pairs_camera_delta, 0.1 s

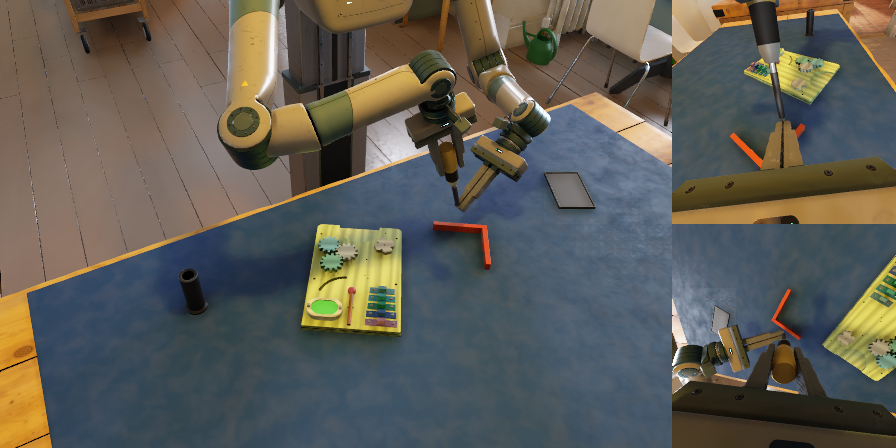R 245 -128 1183, 29 52 80, -91 42 6, 34. L 305 -46 1329, -61 79 9, -62 -54 57, 2. Base. Camera 1736, 0 -72 -69

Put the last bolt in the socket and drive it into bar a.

R: position x=+0 y=-1 z=-1 rotation rx=+0.0 ry=+0.0 rz=+0.0 grip=-34 | L: position x=+0 y=-1 z=-2 grip=-2 | base forward=+0 left=+0 turn_left=+0.0
